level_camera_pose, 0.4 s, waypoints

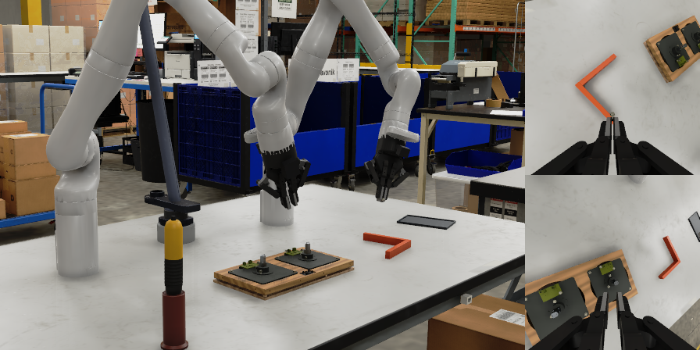R 62 338 1579, 21 90 38, 86 -35 36, 11. L 319 383 1860, -21 90 -37, -94 -29 -19, 2. Camera 1275, 0 18 98, 100 -1 0
R515584645521590538586465536011 L580596715479590463406471481002

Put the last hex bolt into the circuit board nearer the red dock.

R529584656526585546595469504011 L569592702474584453405486528000
